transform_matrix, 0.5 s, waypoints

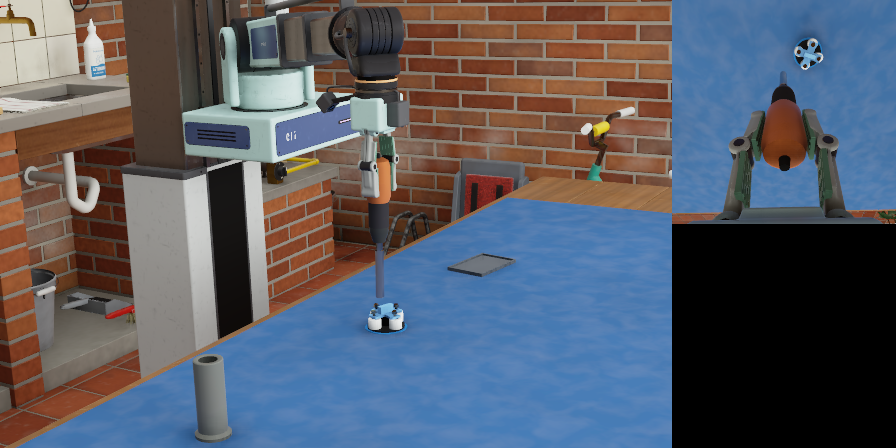R 594 -453 1012, 0 -1 -100, 0 100 -1, 37. Base. Camera 1467 -1854 1379, -55 80 -25, 83 55 -4
matrix: -1.000 -0.001 -0.001 0.594 -0.001 1.000 -0.008 -0.453 0.001 -0.008 -1.000 1.012; gripper: 0.037
base: 0.000 0.000 0.000

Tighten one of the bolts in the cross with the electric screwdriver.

matrix: -1.000 -0.001 0.000 0.596 -0.001 1.000 -0.004 -0.403 0.000 -0.004 -1.000 0.983; gripper: 0.020
